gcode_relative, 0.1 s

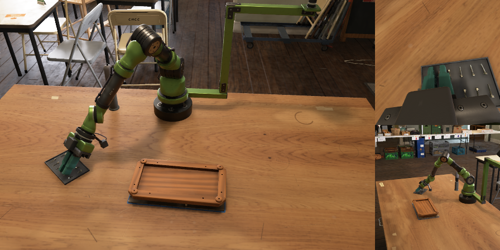R 414 -333 25, 55 -45 -70, -64 -77 0, 11. Camera 1166 121 830, -79 -4 -61, -6 100 1

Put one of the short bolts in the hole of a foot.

G91 G1 X0.0 Y0.0 Z-0.7
